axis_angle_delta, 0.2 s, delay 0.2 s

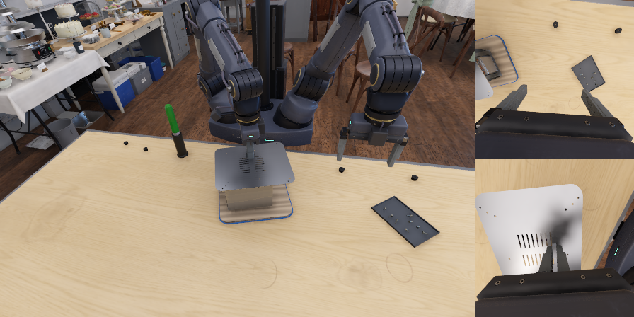R 441 45 163, 0 0 -100, -94 -33 0, 7. L 468 357 211, 0 -1 -100, 0 100 -1, 110. Camera 1000 199 657, -71 -25 -66, -26 96 -8

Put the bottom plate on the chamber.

right position: 0.1 0.0 -1.5; rotation: 0.55 -0.57 -0.61 0.8; gripper: 0.0
left position: 0.0 0.0 0.0; rotation: 0.48 0.59 -0.64 0.1
